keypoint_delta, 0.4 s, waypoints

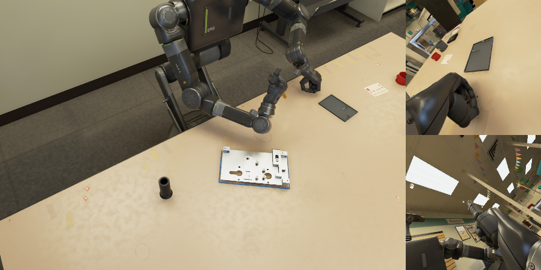R 261 800 1003, -23 -40 89, 80 -60 -6, 0, tips 67 94 79, 22 36 73, 5 31 69, -11 27 64, -28 39 74. L 508 1061 1152, 0 100 0, -97 1 25, 0, tips 17 -38 106, 19 -53 107, 7 -43 73, -10 -41 65, -21 -39 59. Base. Camera 1057, 0 77 64, 100 0 0

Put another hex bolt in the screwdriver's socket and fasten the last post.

R500499499500502501500502501t498501501i499501496m500502494r500502495l500500497 L498502499501499503501499503t500499500i500501499m500500496r500500496l500500497 B500500500
